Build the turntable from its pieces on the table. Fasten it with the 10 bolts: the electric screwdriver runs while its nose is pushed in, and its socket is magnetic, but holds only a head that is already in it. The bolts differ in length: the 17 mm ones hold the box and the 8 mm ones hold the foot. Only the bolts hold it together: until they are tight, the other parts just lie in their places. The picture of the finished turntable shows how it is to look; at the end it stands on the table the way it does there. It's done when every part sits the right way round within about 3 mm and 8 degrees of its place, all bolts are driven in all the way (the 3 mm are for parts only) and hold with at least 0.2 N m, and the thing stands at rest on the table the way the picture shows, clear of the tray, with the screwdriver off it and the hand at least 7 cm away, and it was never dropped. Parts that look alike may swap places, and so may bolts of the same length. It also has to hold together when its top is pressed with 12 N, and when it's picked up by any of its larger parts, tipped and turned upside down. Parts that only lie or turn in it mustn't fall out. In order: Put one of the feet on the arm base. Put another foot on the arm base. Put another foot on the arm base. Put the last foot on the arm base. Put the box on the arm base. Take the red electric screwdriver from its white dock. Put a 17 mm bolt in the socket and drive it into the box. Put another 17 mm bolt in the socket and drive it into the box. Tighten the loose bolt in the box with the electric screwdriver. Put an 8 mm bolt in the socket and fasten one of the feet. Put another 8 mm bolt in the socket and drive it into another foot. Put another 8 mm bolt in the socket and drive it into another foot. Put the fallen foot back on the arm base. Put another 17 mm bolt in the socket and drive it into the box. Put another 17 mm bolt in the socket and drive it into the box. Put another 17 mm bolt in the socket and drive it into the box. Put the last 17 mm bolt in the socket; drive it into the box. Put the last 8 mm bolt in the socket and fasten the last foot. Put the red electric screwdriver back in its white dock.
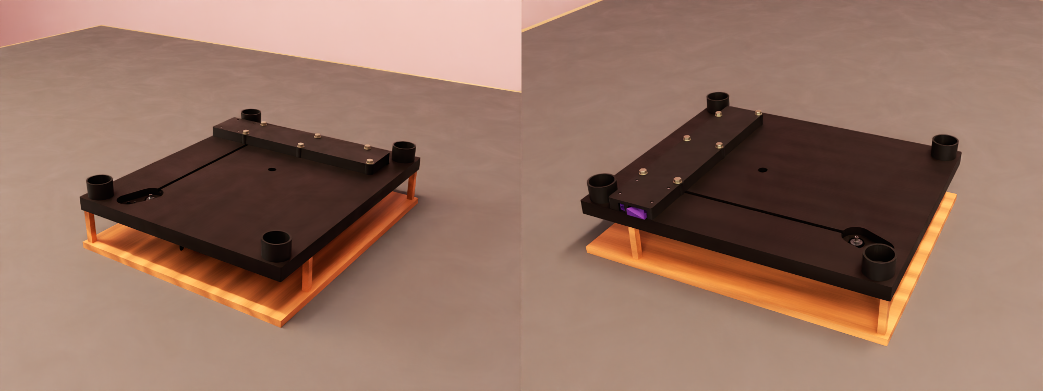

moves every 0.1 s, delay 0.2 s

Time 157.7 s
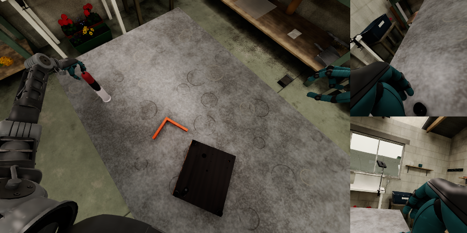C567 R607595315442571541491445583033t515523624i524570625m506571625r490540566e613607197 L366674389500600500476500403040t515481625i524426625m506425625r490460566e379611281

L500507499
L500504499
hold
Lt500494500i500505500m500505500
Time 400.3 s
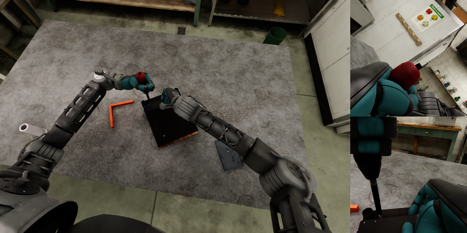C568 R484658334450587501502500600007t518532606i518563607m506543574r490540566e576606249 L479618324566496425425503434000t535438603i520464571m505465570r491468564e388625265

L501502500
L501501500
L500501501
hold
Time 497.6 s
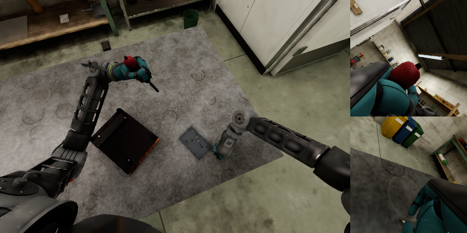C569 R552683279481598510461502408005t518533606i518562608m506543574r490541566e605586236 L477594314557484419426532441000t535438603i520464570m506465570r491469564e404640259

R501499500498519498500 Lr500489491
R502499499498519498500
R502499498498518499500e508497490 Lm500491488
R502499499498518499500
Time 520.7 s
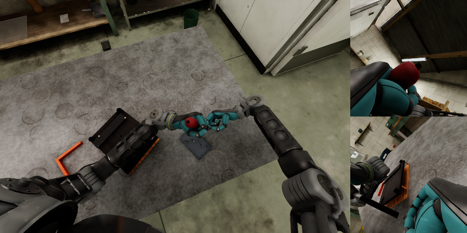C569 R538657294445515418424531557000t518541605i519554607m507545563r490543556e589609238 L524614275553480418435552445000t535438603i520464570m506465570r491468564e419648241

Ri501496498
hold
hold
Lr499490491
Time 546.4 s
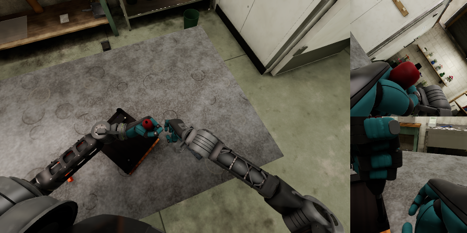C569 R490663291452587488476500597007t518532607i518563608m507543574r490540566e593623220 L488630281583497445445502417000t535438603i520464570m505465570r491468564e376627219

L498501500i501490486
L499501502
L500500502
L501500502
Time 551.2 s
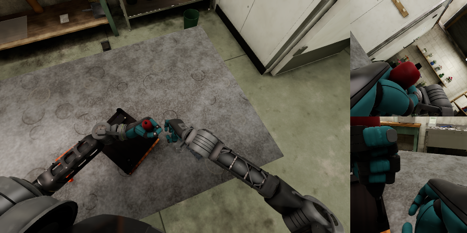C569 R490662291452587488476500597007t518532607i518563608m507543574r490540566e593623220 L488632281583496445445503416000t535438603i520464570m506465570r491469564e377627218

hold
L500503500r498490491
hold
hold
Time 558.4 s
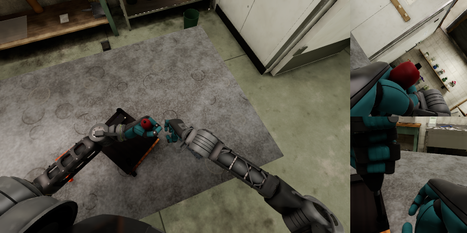C569 R490662291452587488476500597007t518532607i518563608m507543574r490540566e593623220 L488628281586496449449503414000t535438603i520464570m506465570r491469564e377626216

R511482502500499499500 L499471502501501500500
R515482502501498497500 L498461506501502499500m499492489
R520491502502494493500 L496455512502504498500e489494526
R523501501503490489500 L495458520503506496500
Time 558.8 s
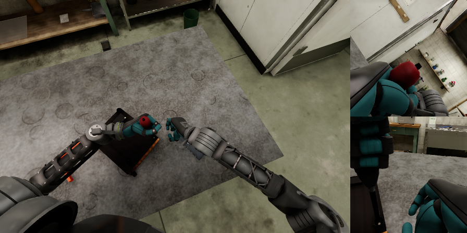C569 R493658292452587488475500597007t518532607i518563608m507543574r490540566e596620220 L488621281586496449449503414000t535438603i520464570m506465570r491469564e374624218

R525507502504489487500 L493471529504509494500
R524508501504488486500 L491483537504511492500
R523506499505488487500 L489490541504513491500
R522503499506489487500i500499500 L488490542504514490500m500491489r499490490
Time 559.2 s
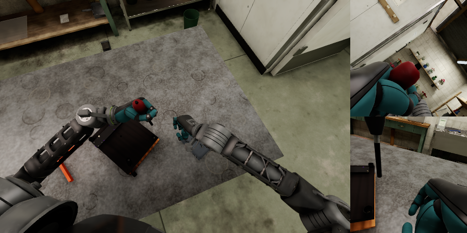C569 R503657293467593487464500593007t518532607i518563608m507543574r490540566e601614222 L485605289581493441442509419000t535438603i520464570m505465570r491469564e374626231

R522503498506489487500 L490483541504513490500e525508551
R521502499506488488500 L492478537504512491500
R522501499507488488500 L492480530503510493500m501492488
R522501499508489488500 L493485521502507494500
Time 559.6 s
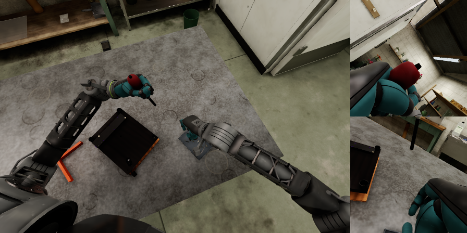C569 R513659292488599491449501586007t518532607i518562608m507543574r490540566e605608222 L480600306566486426430523433000t535438603i520464570m505465570r491469564e384632251

R522505498508489488500 L496493510501504497500
R521513498508489489500
R520526499508489491500e507497491
R518535499507491492500
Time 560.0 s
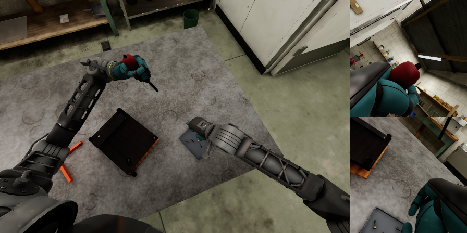C569 R523661292506600502435503576007t518532607i518562608m507543574r490540566e609603220 L477593315556483419425531442000t535438603i520464570m506465569r491469564e391632263

R514534499506493493500 L500499500m500491489
R508526499504495496500
R504514499
Lr500490491
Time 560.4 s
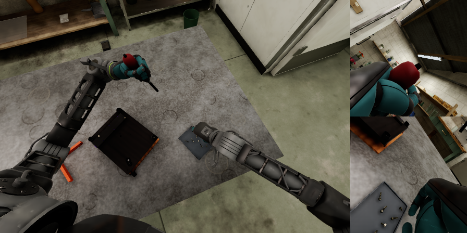C569 R532673292518597514425504566007t518532607i518562608m507543574r490540566e611604216 L477593315556482419425531442000t535438603i520464570m506465569r491469564e391632263

hold
hold
Li501490486
hold
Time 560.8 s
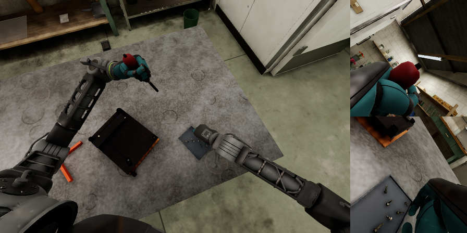C569 R533676292518597516424504565007t518532607i518562608m507543574r490540566e611605215 L477593315556482419425531442000t535438603i520464570m506465570r491469564e391632263

hold
hold
hold
Lr499490491
hold
hold
Li502490486
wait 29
R499504500500499500500
R497509498
R495514496501498499500
R493518494501497499500
R495518495500497500500
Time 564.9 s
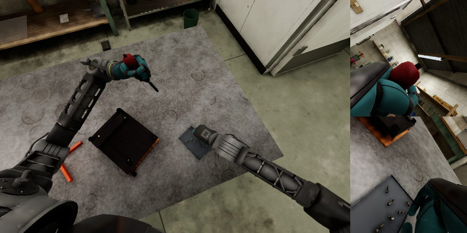C569 R532678292518597516424504564007t518532607i518562608m507543574r490540566e610606215 L477593315556482419425531442000t535438603i520464570m505465570r491469564e391632263

R498514497
R500509499
R499507500 Li501490486
hold
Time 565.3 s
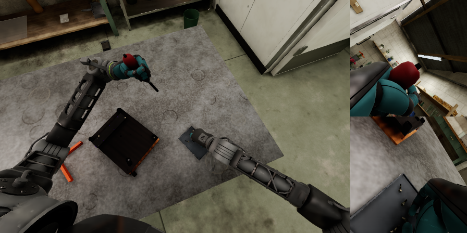C569 R530685290518597517421504562007t518532607i518562608m507543574r490540566e609609214 L477593315556482419425531442000t535438603i520464570m505465570r491469564e391632263

R500505499
Rt499501500
Ri499502502
hold
Ri499503503 Lr499489492
hold
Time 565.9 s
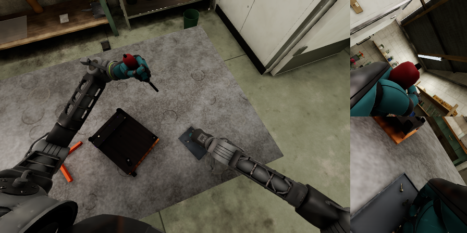C569 R530686290518597518421503562004t517533606i518560606m507543574r490540566e608610214 L477593315556482419425531442000t535438603i519464570m505465570r491469564e391632263

Rt500499500i499504503 Li502490486
R500504498t501501500i500501502
R500502498t501503499i500499501m500500497r500500498 Lm500492488r499490491
Rr500500497
R500502498t500502499i500499500m500500497r500500497
Ri500499500m500500497r500500497
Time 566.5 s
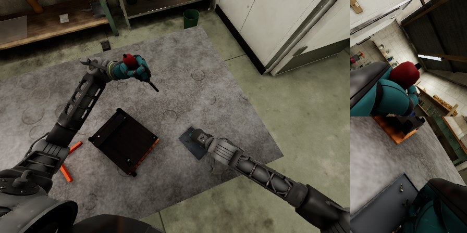C569 R530686290518597518421503562003t518534606i518560607m507543573r490540566e608609214 L477593315556482419425531442000t535438603i520464570m505465570r491468564e391632263

R500500500500500500500t500501500m500500497
Rm500500497r500501498
Rt500501500i500499500r500501498 Lr499490490
hold
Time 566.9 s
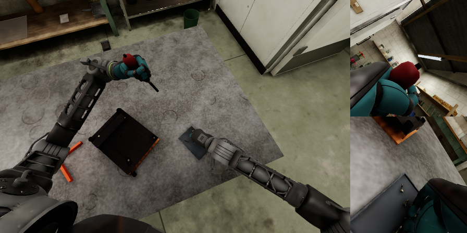C569 R530686290518597517421503562000t518536605i518559606m507544569r490540562e608609214 L477593315556482419425531442000t535438603i520464570m505465570r491468564e391632263

Rt500501500i500499500
hold
Rt500501500i500499500
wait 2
R501500499t500501500
R501501498i500499500
hold
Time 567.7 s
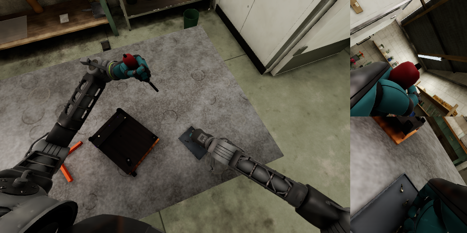C569 R530686290518597517421503562000t518538605i519557606m507544567r490541560e608609214 L477593315556482419425531442000t535438603i520464570m505465570r491469564e391632263

hold
R500500500
hold
hold
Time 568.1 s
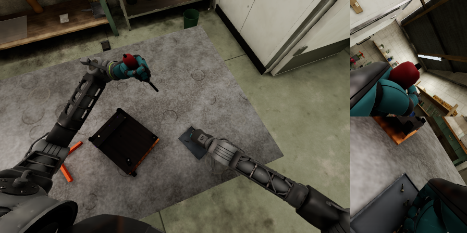C569 R530686289518597517421503562000t518538605i519557606m507543567r490541560e608609214 L477593315556482419425531442000t535438603i520464570m505465570r491469564e391632263

R500501500i500499500
hold
Rt500501499
R500500499
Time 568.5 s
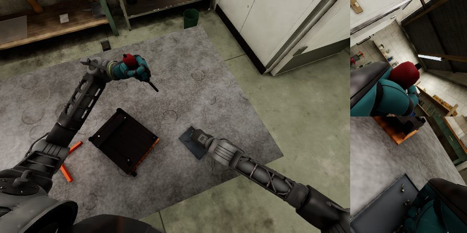C569 R530686289518597517421503562000t518538605i519556606m507543567r490541560e608609214 L477593315556482419425531442000t535438603i520464570m505465570r491469564e391632263

Rt500501500
hold
hold
Ri500499500
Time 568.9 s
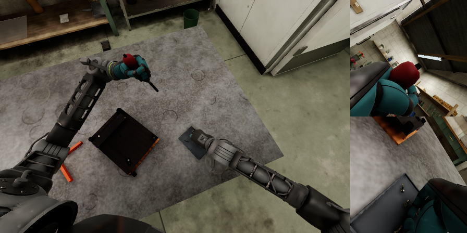C569 R530686289518597517421503562000t518539605i519556607m507543567r490541560e608609214 L477593315556482419425531442000t535438603i520464570m505465570r491469564e391632263

hold
Rt500501500
Ri500498500
hold
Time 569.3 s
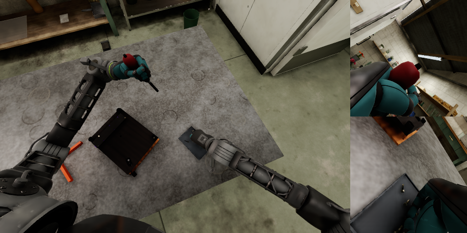C569 R530686289518597517421503562000t518539605i519556607m507543567r490541560e608609214 L477593315556482419425531442000t535438603i520464570m505465570r491469564e391632263

hold
Rt500502499
hold
hold
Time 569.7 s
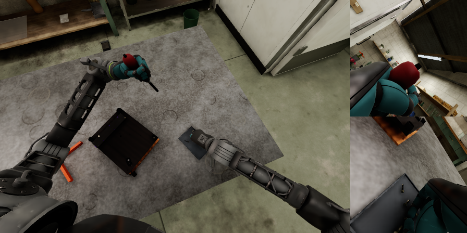C569 R530686289518597517421503562000t518538606i519556607m507543567r490541560e608609214 L477593315556482419425531442000t535438603i520464570m505465570r491469564e391632263

hold
Rt500502500
hold
Ri501498499m500501499 Lr500489491
Rt500502499
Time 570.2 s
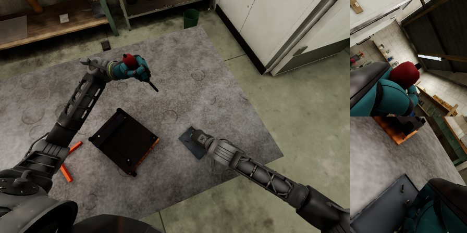C569 R530686289518597517421503562000t518539606i519556607m507543567r490541560e608609214 L477593315556482419425531442000t535438603i520464570m505465570r491469564e391632263

hold
Rr500501499
hold
hold
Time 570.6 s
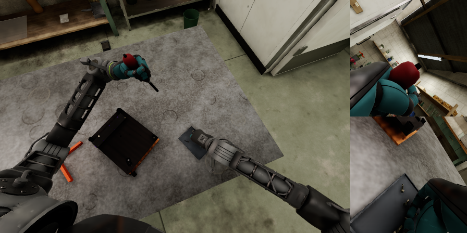C569 R530686289518597517421503562000t518539606i519556607m507544566r490541560e608609214 L477593315556482419425531442000t535438603i520464570m505465570r491468564e391632263

Lr499490491
Li501490485
hold
hold
Ri500497498
hold
Rm500500499
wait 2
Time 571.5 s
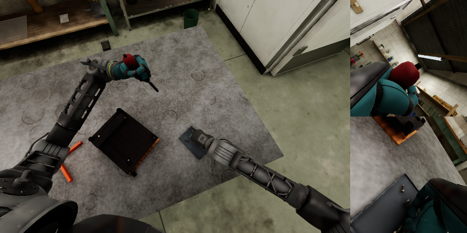C569 R530686289518597517421503562000t518539606i519556607m507544566r490542559e608609214 L477593315556482419425531442000t535438603i519464570m505465570r491468564e391632263

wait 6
Rt501503499r500500499
hold
Rm500500499 Li502490486
hold
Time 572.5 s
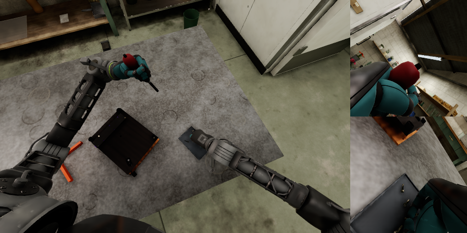C569 R530686289518597517421503562000t518538606i519556607m507544566r490542558e608609214 L477593315556482419425531442000t535438603i519464570m505465570r491468564e391632263

hold
hold
Lm501491489
Rr500500499
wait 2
Lr499490490
Rt501504498i501496498m500500499
R500500500r500501499
R500499500 Lm500492489
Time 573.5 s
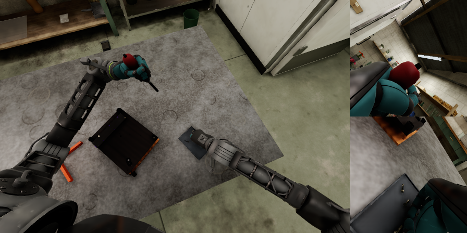C569 R530686289518597517421503562000t518538606i519556607m507544565r490542557e608609214 L477593315556482419425531442000t535438603i520464570m506465570r491469564e391632263

R500497500m500501499
R500495501
R501494501
R501493501
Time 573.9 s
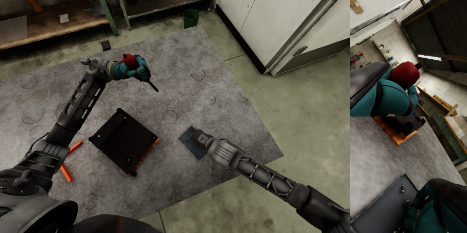C569 R530685289518597517421503562000t519538606i519556607m507545563r490543556e609609214 L477593315556482419425531442000t535438603i520464570m506465570r491469564e391632263

R500493500499500500500
R499495500
Lr499490491
Lm500492488
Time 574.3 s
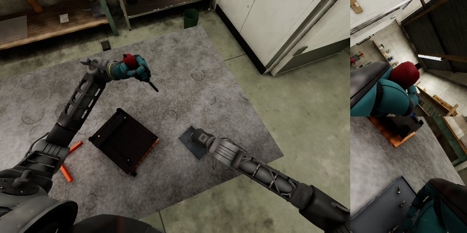C569 R530682289518597517421504562000t519538606i519556607m507545563r490543556e609608214 L477593315556482419425531442000t535438603i520464570m506465570r491469564e391632263

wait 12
Rt500504499
hold
hold
Rt500504498 Lm499491489
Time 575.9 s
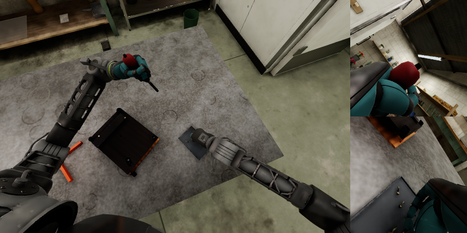C569 R530682289518597517421504562000t519539606i519556607m507545563r490543556e609608214 L477593315556482419425531442000t535438603i520464570m506465569r491469564e391632263

Ri500495498
hold
hold
hold
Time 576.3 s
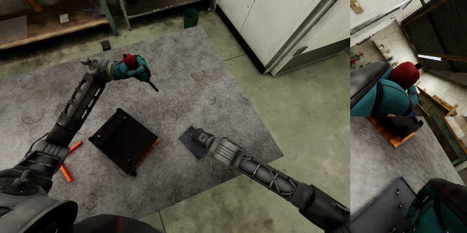C569 R530682289518597517421504562000t518539606i519556607m507545563r490543556e609608214 L477593315556482419425531442000t535438603i520464570m505465570r491469564e391632263

Lm500491489
hold
Lm501492489
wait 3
Li501490485
hold
hold
Ri501496497
R501500500500497500500
R503500499500492500500t500503499i500497498
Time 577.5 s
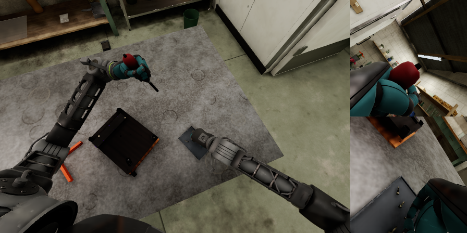C569 R530682289518597517421504562000t518539606i519555607m507545563r490543556e609608214 L477593315556482419425531442000t535438603i519464570m506465570r491469564e391632263

R506499499500487500500m500499501r500499501 Lm500492488
R508499499500483500500t500502499m500499502r500499502
R509500499500481500500i500498499m500499503
R508501499500481500500t500502499r500500502
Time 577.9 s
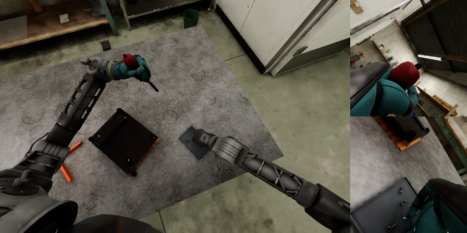C569 R532682289515597519413504550000t518539607i519555607m507545563r490543557e611604215 L477593315556482419425531442000t535438603i519464570m505465570r491469564e391632263

R508500499500481500500i500500501
R499500500500502500500m500500501r500499501e500502499
Ri500499500r500499501
Rm500500501
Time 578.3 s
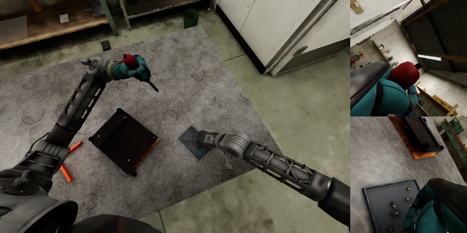C569 R535682288511597523404504527000t518541606i519554607m507544566r490542559e613595219 L477593315556482419425531442000t535438603i519464570m505465569r491469564e391632263

R500499501 Li502490486
hold
hold
hold
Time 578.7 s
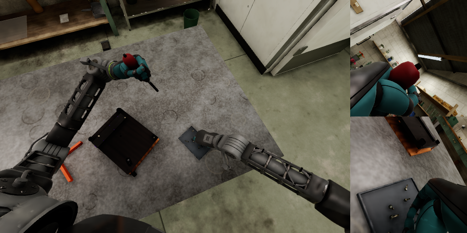C569 R534682288512597521407504535000t518541606i519554607m507544567r490541560e613598218 L477593315556482419425531442000t535438603i520464570m505465569r491469564e391632263

hold
Rm499500501
Rr500500501
Rm500500501 Lm500491489
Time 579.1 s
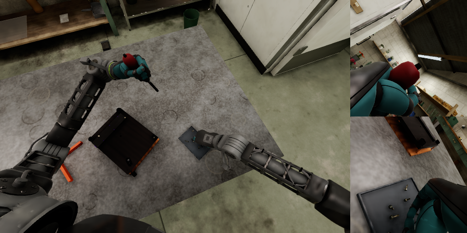C569 R534682288512597521407504535000t518541606i519554607m507544567r490541560e613598218 L477593315556482419425531442000t535438603i520464570m505465569r491469564e391632263

hold
Lr500489491
hold
hold
hold
hold
hold
Lr499490491
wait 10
R500499501
R501492503t499500500i500501500m500500501r500500501
R503484505t500496500i500503500m500499503r500499503
R504480508t500492501i499507501m500499504r500499505
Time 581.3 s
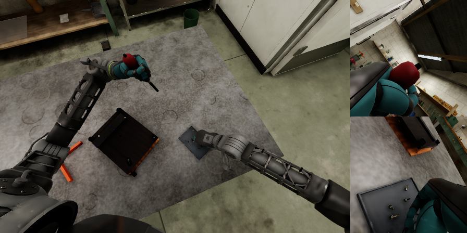C569 R534682288512597521407504535000t518541606i519554607m507544568r490541560e613598218 L477593315556482419425531442000t535438603i520464570m505465570r491468564e391632263

R504482508i499507501m500499504
R502488506m500500502
Rm500501502r500500501 Lm501492488r499490490
hold
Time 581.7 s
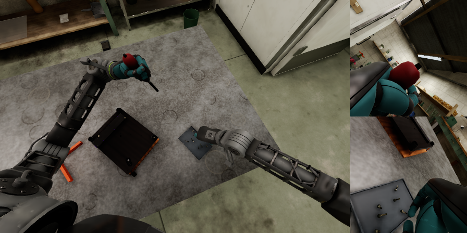C569 R535675291512597521407504535002t518534606i518560608m507543572r490540565e614594218 L477593315556482419425531442000t535438603i520464570m505465570r491468564e391632263

hold
hold
hold
Lm500492488
hold
hold
hold
Lr499490491
hold
hold
Lm500491489
hold
hold
hold
Li501490486
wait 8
Li502490486
hold
hold
hold
hold
hold
hold
Lr499489491
hold
hold
hold
hold
